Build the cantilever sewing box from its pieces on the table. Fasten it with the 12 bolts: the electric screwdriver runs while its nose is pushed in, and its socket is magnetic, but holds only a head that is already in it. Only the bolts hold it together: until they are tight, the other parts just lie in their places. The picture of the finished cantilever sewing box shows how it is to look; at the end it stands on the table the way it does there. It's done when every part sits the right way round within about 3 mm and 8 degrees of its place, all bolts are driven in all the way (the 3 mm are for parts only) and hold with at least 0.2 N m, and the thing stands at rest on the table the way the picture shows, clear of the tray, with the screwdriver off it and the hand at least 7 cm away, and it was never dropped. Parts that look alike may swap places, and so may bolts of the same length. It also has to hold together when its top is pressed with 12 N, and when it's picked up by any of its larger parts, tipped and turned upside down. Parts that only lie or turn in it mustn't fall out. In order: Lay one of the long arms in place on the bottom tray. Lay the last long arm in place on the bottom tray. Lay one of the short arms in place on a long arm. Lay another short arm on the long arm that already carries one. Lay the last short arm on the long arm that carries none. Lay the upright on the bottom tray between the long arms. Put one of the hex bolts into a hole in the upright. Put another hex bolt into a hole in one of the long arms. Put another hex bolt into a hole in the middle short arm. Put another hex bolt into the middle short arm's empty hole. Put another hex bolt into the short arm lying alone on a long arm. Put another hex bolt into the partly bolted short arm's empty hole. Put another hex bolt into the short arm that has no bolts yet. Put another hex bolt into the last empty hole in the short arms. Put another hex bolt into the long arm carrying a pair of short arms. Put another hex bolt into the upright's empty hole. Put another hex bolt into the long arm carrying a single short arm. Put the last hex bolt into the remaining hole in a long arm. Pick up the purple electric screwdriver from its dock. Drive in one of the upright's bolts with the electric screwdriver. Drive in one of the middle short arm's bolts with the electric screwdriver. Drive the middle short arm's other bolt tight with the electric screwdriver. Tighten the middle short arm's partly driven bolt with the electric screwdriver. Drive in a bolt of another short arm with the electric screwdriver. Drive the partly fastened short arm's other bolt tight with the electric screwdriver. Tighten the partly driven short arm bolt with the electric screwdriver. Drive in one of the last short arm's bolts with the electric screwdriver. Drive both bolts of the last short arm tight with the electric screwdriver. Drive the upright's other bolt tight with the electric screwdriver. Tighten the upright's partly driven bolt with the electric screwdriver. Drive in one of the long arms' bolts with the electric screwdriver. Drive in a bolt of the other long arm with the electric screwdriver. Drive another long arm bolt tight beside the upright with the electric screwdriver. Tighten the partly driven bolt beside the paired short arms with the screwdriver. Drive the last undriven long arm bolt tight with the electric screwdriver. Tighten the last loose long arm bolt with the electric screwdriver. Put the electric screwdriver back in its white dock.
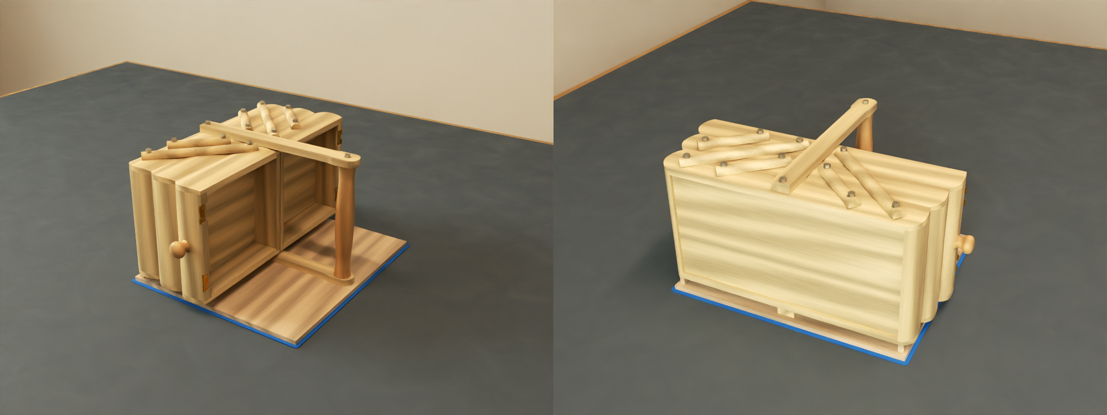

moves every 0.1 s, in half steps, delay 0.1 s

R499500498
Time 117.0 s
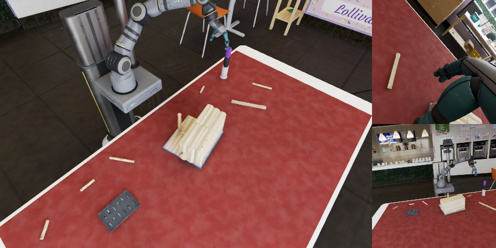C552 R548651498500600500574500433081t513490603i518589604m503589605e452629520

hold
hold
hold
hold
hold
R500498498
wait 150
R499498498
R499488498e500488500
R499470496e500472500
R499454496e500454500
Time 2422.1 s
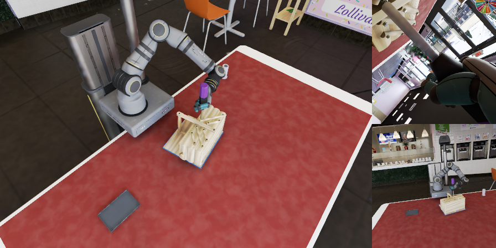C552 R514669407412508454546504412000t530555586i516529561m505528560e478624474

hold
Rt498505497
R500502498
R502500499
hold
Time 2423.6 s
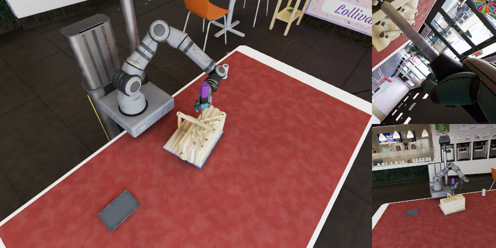C552 R514669407412507454546504411000t531555586i516529561m505528560e478625474

hold
hold
R499498498
Rm501510487
hold
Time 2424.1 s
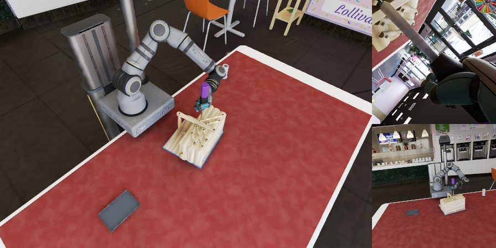C552 R514669406412507454546504411000t530555586i516529561m504528560e478625474

R498498500
hold
Rt498505496
Ri502508483
hold
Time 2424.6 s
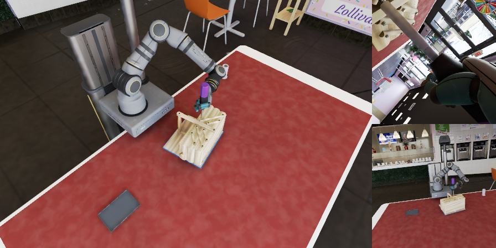C552 R514669407412507454546504412000t530555585i516529561m505528560e478624474

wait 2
R499500498
Rt498504498
R497502495
R499504496
R499506496
R499508498
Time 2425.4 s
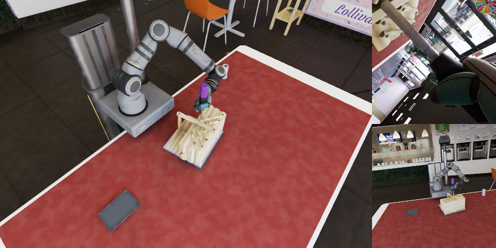C552 R514669406412507454546504412000t530555585i516529561m505528560e478624474

R499508498
hold
hold
hold
R499502498
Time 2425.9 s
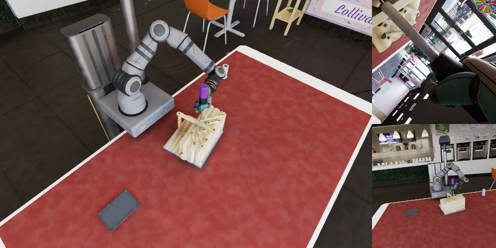C552 R514670406412508454546504412000t530555585i516529561m505528560e478625474

R500500498
R500498500
R500496500
hold
hold
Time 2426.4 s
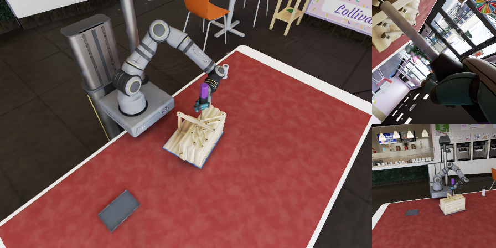C552 R514669407412508454546504412000t530555585i516529561m505528560e478624474

hold
Rm499510487
hold
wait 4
Rm501510487
hold
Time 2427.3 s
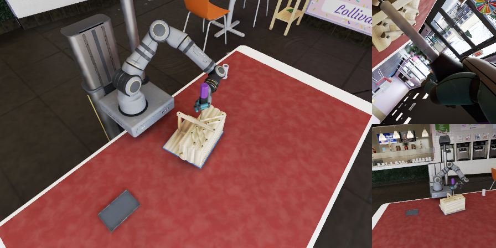C552 R514669407412507454546504412000t530555585i516529561m504528560e478625475

hold
hold
hold
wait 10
Rm499510487
hold
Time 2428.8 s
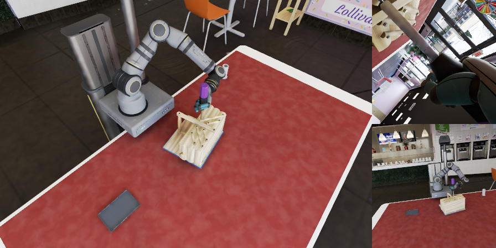C552 R514669407412507454546504412000t530555585i516529561m505528560e478625475

hold
hold
hold
hold
Rm501510487
hold
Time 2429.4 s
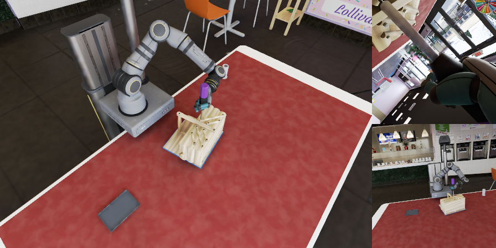C552 R514669407412507454546504412000t530555585i516529561m504528560e478625475

hold
hold
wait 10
Ri502508484m499510487
hold
hold
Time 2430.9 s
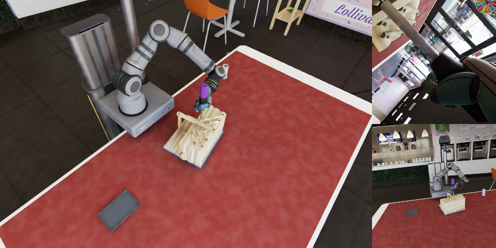C552 R514669407412507454546504412000t530555585i516529561m504528560e478625475

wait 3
Rm500509487
R500500498
R500502498
R499504498m501510487
R497506497
hold
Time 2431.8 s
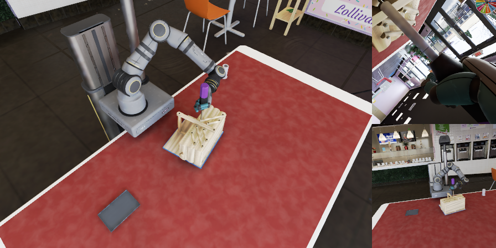C552 R514670406412507454546504412000t530555585i516529561m504528560e478625474

R499506496
hold
hold
hold
hold
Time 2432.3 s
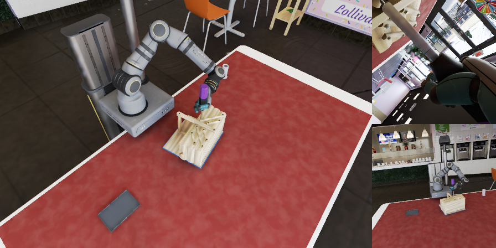C552 R514670406412508454547504412000t530555585i516529561m505528560e479625474

hold
Rt499505497
hold
hold
hold
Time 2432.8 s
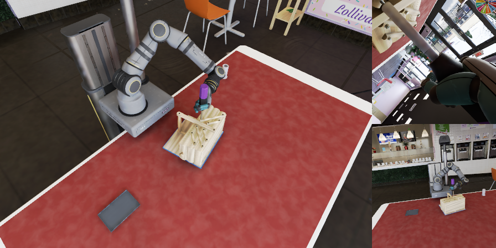C552 R514670406412508454547504412000t531555585i517529561m505528560e479625474

hold
Rm500509487
R499500498
R500498500
R500496500
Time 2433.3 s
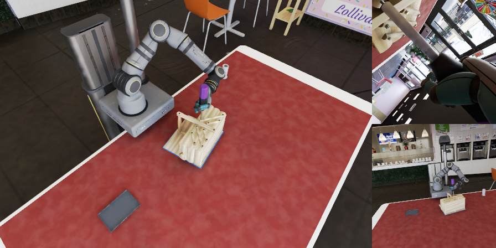C552 R514670406412508454547504412000t531555585i517529561m505528560e479625474

R502496499t498505498
R500496498
R500496498i501508483
Rt497505497
hold
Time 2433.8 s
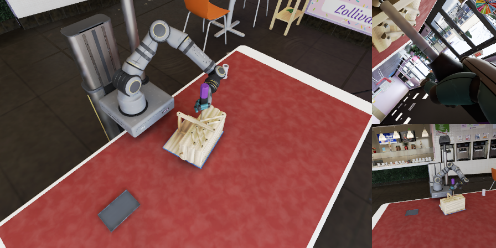C552 R514670406412507454547504412000t531555586i517529561m505528560e479625474

Rm499510487
hold
hold
hold
hold
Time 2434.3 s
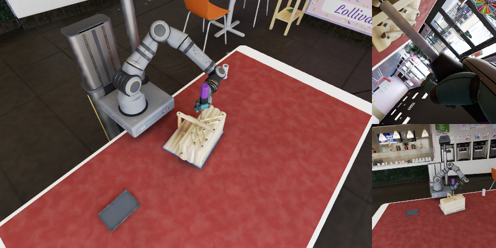C552 R514670406412506454546504412000t531555585i516529561m504528560e479625475

hold
Rm500509487
hold
hold
Rm501510487
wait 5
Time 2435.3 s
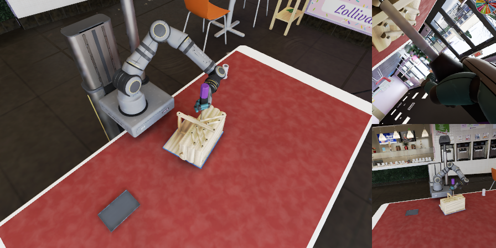C552 R514670406412506454546504412000t531555585i516529561m505528560e479625475

hold
hold
Ri502508483
hold
hold
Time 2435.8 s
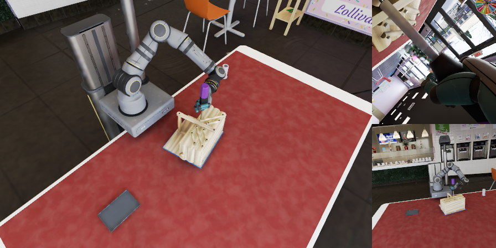C552 R514670406412506454546504412000t531555585i516529561m505528560e479625475

Rm500509487
hold
hold
hold
Rm499510487
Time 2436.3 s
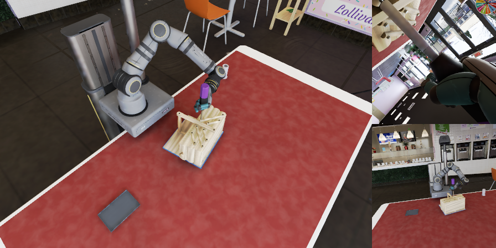C552 R514670406412506454546504412000t531555585i516529561m505528560e479625475

hold
hold
hold
hold
hold
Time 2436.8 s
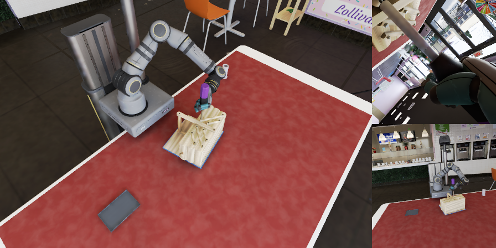C552 R514670406412506454546504412000t531555585i516529561m504528560e479625475

hold
Rm500509487
hold
hold
Rm501510487
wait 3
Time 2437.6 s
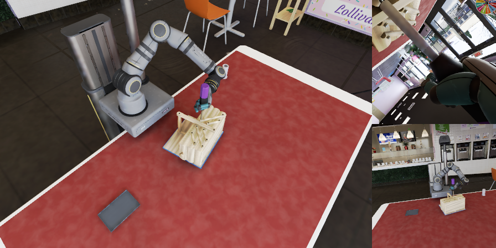C552 R514670406412506454546504412000t531555585i516529561m505528560e479625475

hold
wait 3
Rt498504498
Rm500509487
hold
hold
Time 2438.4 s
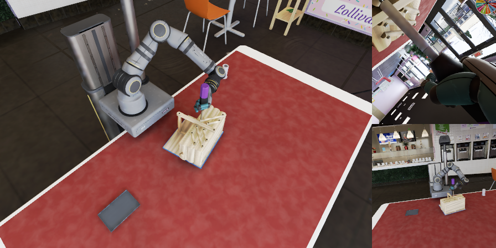C552 R514670406412506454547504412000t531555586i516529561m505528560e479625475

hold
R499500498m499510487
R499502498
R499504498
R497506497
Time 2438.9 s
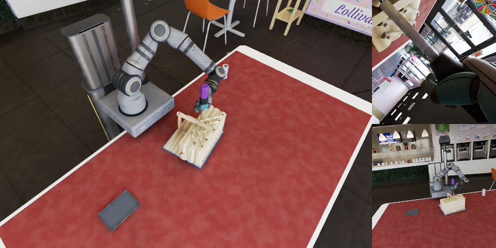C552 R514670406412507454546504412000t531555586i516529561m504528560e479625475

R496508499
R498508500
hold
R500506498t498505497m501509487
hold
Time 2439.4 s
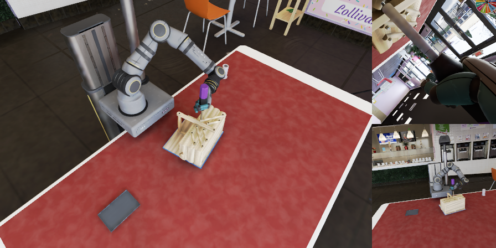C552 R514671406412508454546504412000t531555586i516529561m504528560e479625475

hold
hold
hold
hold
hold
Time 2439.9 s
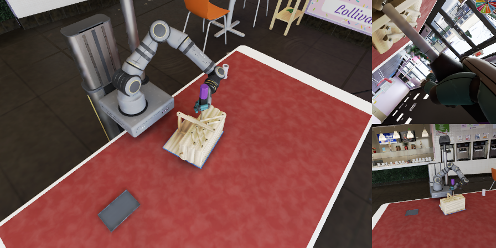C552 R514671406412508454547504412000t531555586i516529561m505528560e479625475

hold
hold
R499504498
hold
hold
